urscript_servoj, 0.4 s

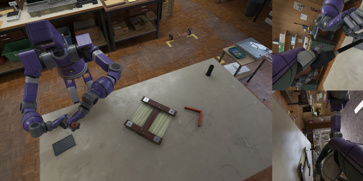R joints 69 31 -28 87 113 -78 -117, 531 -46 166, 41 71 -57, -67 66 34, 0, tips 18 40 106, 19 53 108, 6 44 64, -10 42 57. L joints 113 28 -71 79 93 -46 -60, 667 -20 280, 62 -19 -76, 10 98 -17, 0, tips 65 -96 79, 21 -30 71, 5 -26 64, -11 -25 57. Torso joints 377. Base. Camera 1136 202 1119, -58 19 -79, 37 93 -5
servoj([1.1963, 0.5420, -0.4835, 1.5185, 1.9778, -1.3561, -2.0438]) # right
rq_move(255) # right
set_thumb([0.018, 0.040, 0.106]) # right
set_index([0.019, 0.053, 0.108]) # right
set_middle([0.006, 0.044, 0.064]) # right
set_ring([-0.010, 0.042, 0.057]) # right
servoj([1.9809, 0.4873, -1.2408, 1.3856, 1.6256, -0.7986, -1.0555]) # left
rq_move(255) # left
set_thumb([0.065, -0.096, 0.079]) # left
set_index([0.021, -0.030, 0.071]) # left
set_middle([0.005, -0.026, 0.064]) # left
set_ring([-0.011, -0.025, 0.057]) # left
set_torso([0.377])
set_base([0.000, 0.000, 0.0000])

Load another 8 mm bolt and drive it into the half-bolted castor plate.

servoj([1.2013, 0.5370, -0.4861, 1.5111, 1.9753, -1.3563, -2.0449]) # right
rq_move(254) # right
set_thumb([0.019, 0.043, 0.104]) # right
set_index([0.020, 0.050, 0.106]) # right
set_ring([-0.010, 0.042, 0.058]) # right
servoj([1.9866, 0.4836, -1.2419, 1.3798, 1.6281, -0.8083, -1.0541]) # left
set_thumb([0.064, -0.096, 0.080]) # left
set_index([0.021, -0.030, 0.069]) # left
set_middle([0.006, -0.029, 0.061]) # left
set_ring([-0.012, -0.027, 0.053]) # left
